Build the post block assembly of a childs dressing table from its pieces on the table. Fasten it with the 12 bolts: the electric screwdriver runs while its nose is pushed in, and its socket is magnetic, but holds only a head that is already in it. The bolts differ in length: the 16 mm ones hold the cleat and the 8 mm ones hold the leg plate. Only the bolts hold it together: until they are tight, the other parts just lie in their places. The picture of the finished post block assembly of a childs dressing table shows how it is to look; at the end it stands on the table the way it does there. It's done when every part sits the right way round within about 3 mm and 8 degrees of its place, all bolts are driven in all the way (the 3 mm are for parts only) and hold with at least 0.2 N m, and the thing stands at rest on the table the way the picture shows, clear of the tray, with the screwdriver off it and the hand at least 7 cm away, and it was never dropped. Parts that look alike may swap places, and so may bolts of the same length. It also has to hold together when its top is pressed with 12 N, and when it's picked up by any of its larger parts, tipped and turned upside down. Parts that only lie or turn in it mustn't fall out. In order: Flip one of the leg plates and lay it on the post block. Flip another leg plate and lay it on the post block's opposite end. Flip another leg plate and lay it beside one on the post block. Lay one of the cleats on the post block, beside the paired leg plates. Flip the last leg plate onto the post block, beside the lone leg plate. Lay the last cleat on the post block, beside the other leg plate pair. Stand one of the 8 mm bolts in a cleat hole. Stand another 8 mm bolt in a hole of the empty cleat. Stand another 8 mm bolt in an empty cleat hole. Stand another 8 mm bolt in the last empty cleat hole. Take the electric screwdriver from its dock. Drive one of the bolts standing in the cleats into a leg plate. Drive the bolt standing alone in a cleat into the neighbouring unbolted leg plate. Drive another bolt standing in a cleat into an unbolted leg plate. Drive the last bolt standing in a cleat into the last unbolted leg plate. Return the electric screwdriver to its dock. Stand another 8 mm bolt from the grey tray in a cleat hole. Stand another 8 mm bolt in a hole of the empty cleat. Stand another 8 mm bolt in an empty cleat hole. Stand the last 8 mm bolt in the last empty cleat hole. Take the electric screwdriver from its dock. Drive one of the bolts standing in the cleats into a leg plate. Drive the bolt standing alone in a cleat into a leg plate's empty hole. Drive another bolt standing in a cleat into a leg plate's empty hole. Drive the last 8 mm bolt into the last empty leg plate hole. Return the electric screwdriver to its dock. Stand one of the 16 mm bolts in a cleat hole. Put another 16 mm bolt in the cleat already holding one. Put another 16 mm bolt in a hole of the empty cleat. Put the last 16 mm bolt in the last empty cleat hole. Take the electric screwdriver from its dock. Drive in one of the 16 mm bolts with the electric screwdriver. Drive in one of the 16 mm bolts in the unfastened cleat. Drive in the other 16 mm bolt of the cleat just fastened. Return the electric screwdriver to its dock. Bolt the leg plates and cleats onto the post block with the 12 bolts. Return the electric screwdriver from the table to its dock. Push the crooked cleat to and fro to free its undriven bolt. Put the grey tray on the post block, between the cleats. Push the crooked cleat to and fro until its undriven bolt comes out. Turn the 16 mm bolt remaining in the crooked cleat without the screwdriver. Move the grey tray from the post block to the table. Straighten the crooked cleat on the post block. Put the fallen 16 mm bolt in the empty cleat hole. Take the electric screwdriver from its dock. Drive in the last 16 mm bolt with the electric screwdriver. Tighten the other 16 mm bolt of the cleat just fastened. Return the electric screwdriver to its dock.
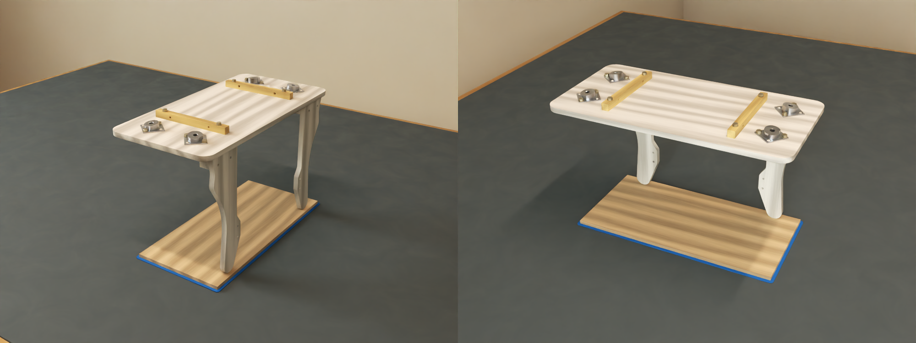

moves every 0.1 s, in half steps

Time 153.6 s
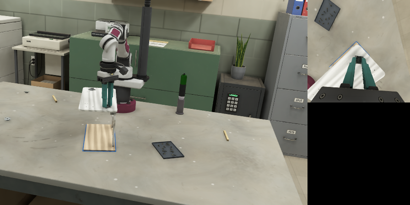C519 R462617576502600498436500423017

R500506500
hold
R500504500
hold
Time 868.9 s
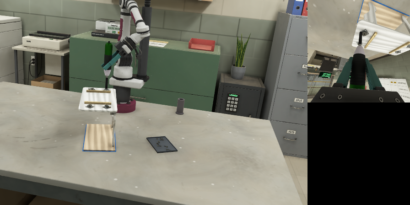C519 R448592637433570476534500406035

hold
hold
hold
hold
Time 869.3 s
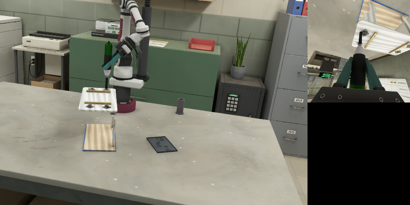C519 R448592637433570476534500406035

hold
R500506500
hold
hold
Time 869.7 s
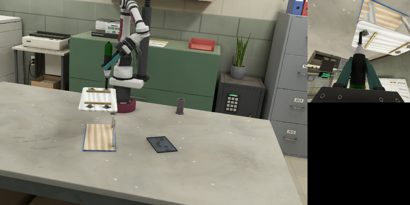C519 R448592637433570475535500406035

R498504501
hold
hold
hold
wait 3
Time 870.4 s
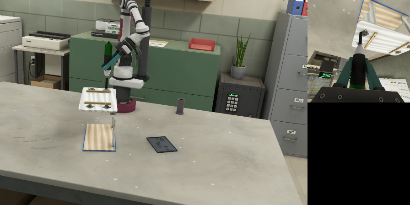C519 R448592637433570476534500406035

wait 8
R500502503
R501498502
R500494500
R500488500
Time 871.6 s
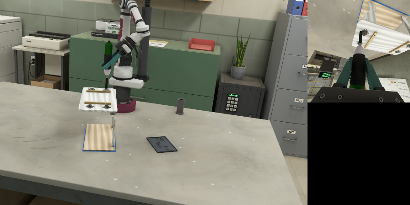C519 R448591637433570476534500406035

R500482500
R506470498
R515464494497498500500
R534466485496496498500
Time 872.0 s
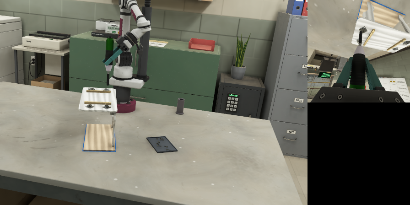C519 R450585637434571475535499406035

R552470476495494496500
R576480471495492494500
R596490471494488492500
R607500480497486492500
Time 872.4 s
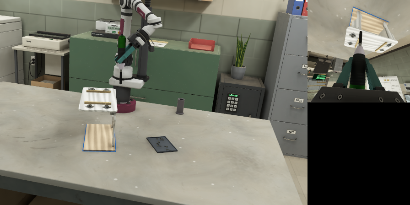C519 R467582631438572468541494409035

R610504491500486493500
R610510503500488493500
R611516512501488494500
R609520523502486496500
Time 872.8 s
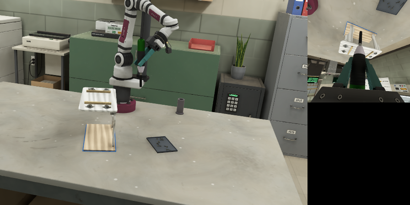C519 R487584632443573464547493412035

R607522533502486496500
R604522543502488496500
R600522548505488496500
R578520542504490499500
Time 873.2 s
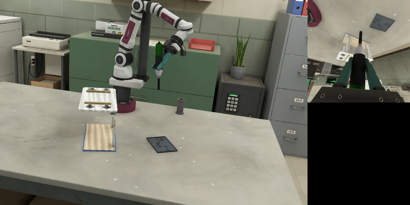C519 R511589642448575459556494417035

R541512525
R513504508502498499500
hold
hold
hold
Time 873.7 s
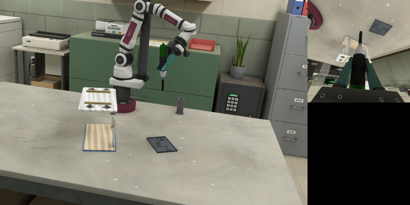C519 R514590644448575459557495418035

hold
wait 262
R503506498501502502500
R510516493502504503500
R520534490502506506500
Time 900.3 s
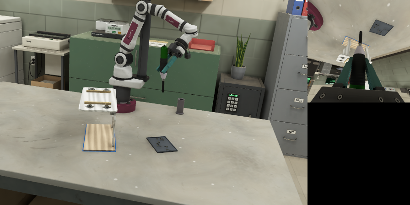C519 R515592643446575461555497417035

R531550492504506509500
R548560504506506511500
R561562522504504509500
R569554543
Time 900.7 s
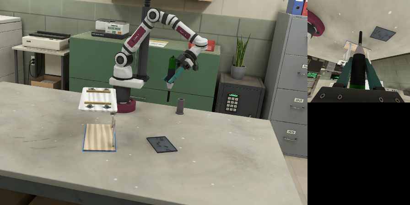C519 R526605645438571465552503415035

R571540562501496502500
R566526578500492500500
R560516588499488498500
R554508592499486496500
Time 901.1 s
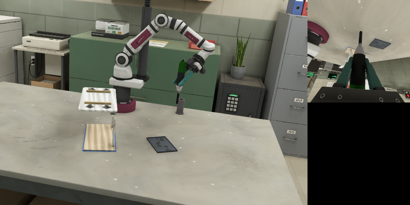C519 R538610659440570461556502417035

R549504596499484496500
R541500599500484497500
R533498602499484498500
R526496605499482498500
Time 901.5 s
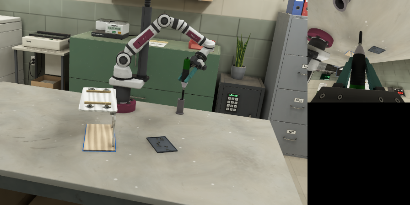C519 R547611682447570452567500426035

R519496606499480498500
R510504594502482499500
R504514579502486499500
R499526556502490499500
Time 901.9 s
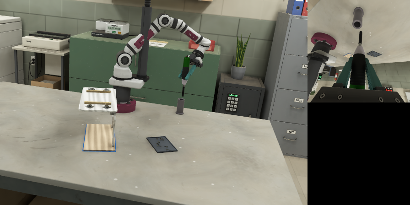C519 R549613700454571446575499434035

R497536532
R498546517
R499550506
R501552502500498500500
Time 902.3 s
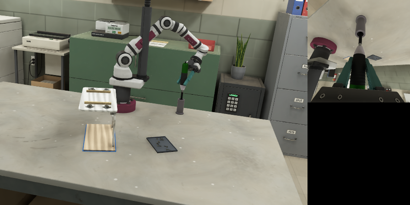C519 R548623703455571446576499435035

R500550500
R500548500
R501544502
R501536502
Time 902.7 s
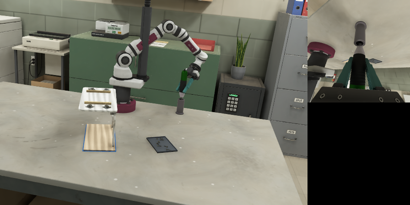C519 R548632703455570445577499436035

R501528502
R500520500502500499500
R500514500
R498508501
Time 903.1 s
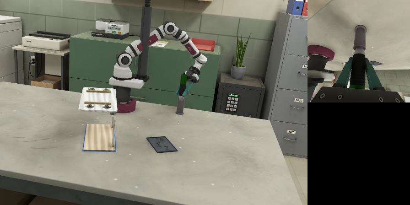C519 R548637703455571446577499436035

R500504500
hold
hold
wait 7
R502502499500500500521
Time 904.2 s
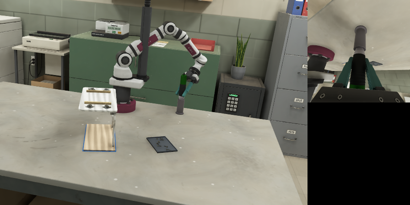C519 R548638704455571446577499436035

hold
hold
hold
hold
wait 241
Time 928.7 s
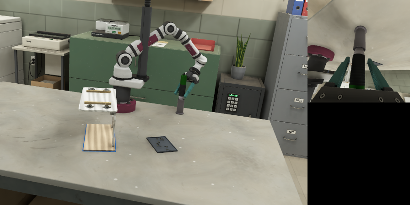C519 R548638703455571446577499436056

R505498506
R512498513
R521494525
R528492534
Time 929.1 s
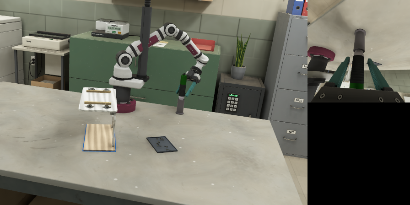C519 R552637707455571446577499436056

R538488541
R545486544
R549488543502498499500
R555494537506496498500
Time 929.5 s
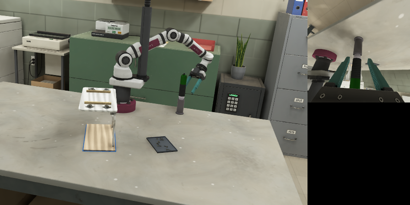C519 R561634716456572446577500436056

R562504514512494496500
R566514488519490496500
R567522460525486497500
R565526440529480499500
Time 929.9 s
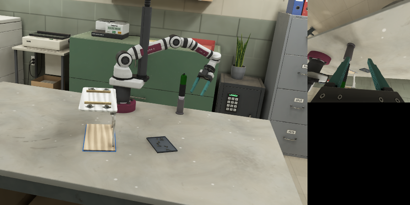C519 R574638713460579454582508443056

R557528423530476500500
R546526411528474501500
R533522403528474504500
R519522398528474504460
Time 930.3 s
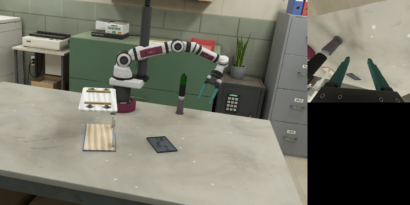C519 R583643695464587465589521461056

R505520396527472503500
R495518396526472501500
R488516400526472501500
R481514400526472501500
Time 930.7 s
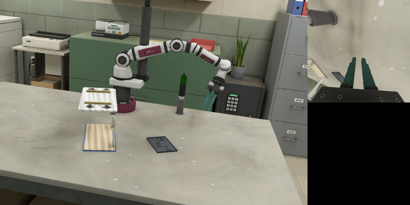C519 R582646676468591475594528481016

R472514401524472502500
R463514403523472501500
R455514406522472496500
R449514408521472495500
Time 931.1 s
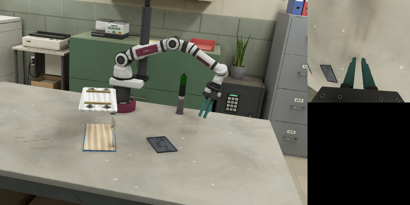C519 R575649655472595485595529506016

R445512409520472493500
R439512411520474493500
R435512416517474492500
R432510421513474490500
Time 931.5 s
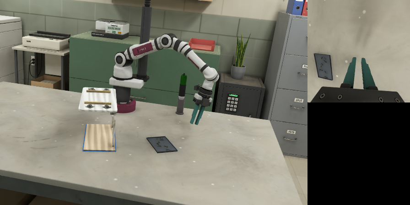C519 R561652635480598496593521531016

R428510426510476487500
R425510429509476486500
R420508430506476488500
R417506432503478488500
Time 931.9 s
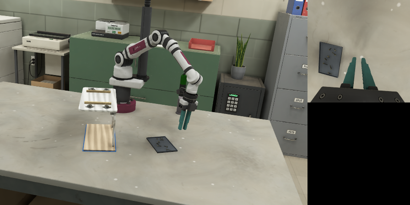C519 R545655620490600500587509548016

R414506437500478487500
R412506441498480487500
R417508445495482486500
R423510450494484489500
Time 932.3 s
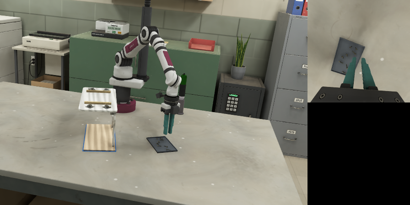C519 R527656607501600498580500560016

R437514462494486495500
R454516475493490498500
R473516487
R489514496497498500500
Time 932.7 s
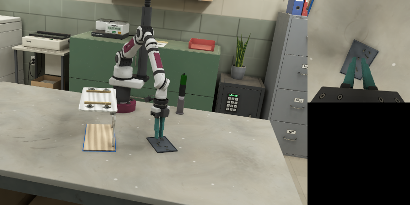C519 R519659603504600496576500565016

hold
R498502501500500500500
R501500502
hold
hold
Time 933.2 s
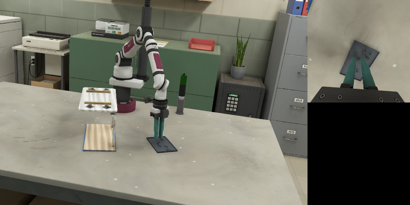C519 R519660603504600495576500565016

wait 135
R500500500500500500495
R500504500
R498508501
R500514503
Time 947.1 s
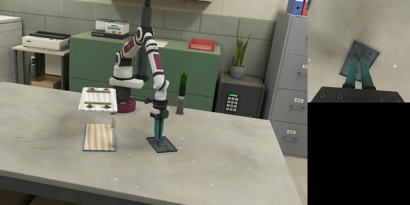C519 R518661603504600495576500565011

R500518503
R500518503
R501514502
R503508500
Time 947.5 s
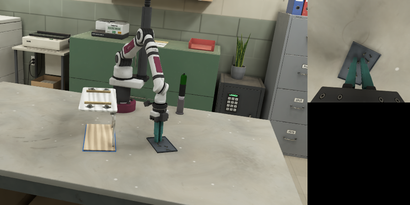C519 R519665603504600495576500565011

R500504500500498500500
R500502500
hold
hold
R500502500500500500489
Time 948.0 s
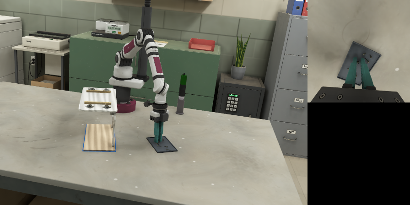C519 R519665603504600496575500566011

hold
hold
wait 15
R500494500
R500484500
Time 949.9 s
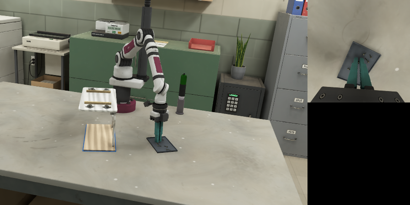C519 R519664603504600496575500566006

R497466500500496503500
R493448498498490507500
R485430496498482511500
R479416495496476515500
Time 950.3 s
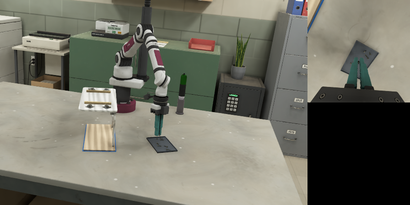C519 R518656603502600494572503569006

R470408493495472521500
R460406490495472526500
R450408487496474528500
R443412487495478531500
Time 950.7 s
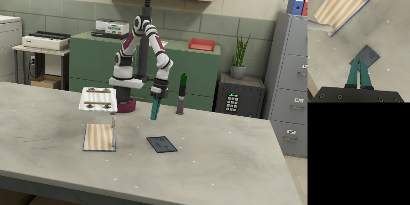C519 R511637601489599489556515582006

R432416488498480534500
R424422492500484537500
R416432498503490538500
R411442504507494540500
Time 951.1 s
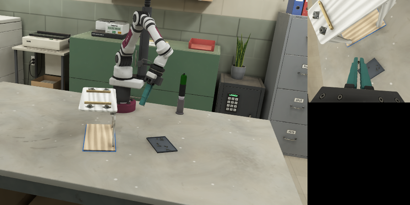C519 R496620599469594485540527588006

R408454514511498539500
R405464520514500539500
R407472526516504538500
R410476530519506536500
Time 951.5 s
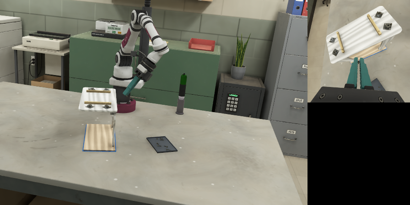C519 R475610602443582493530529591006

R412484536521508535500
R414488539522508533500
R420490540524508532500
R424490539525510531500
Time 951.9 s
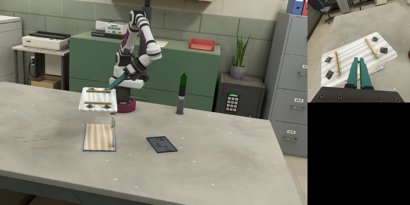C519 R457607610426567507529523593006

R427490542525510531500
R429492542527510530500
R434496542526512528500
R440498537525512527500
